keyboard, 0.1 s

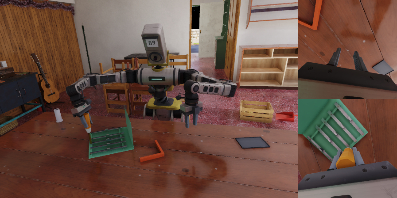R -382 510 957, 24 97 -8, -28 -1 -96, 33. L 192 507 880, 1 100 0, 88 -1 48, 40. Base. Camera 1417, -2 37 93, 100 6 0

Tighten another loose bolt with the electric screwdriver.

R> x10
